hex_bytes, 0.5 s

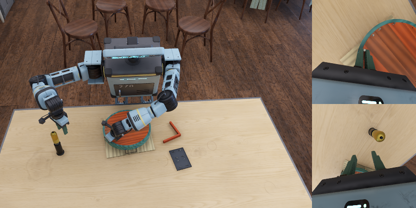R -492 1248 1008, 0 100 1, -77 -1 64, 44. L -247 1400 1076, -36 86 36, 65 -4 76, 6. Base. Camera 1495, 2 71 70, 100 -3 0

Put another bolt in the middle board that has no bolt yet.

8008008008008008009897D57FA809800800800FFD800800800
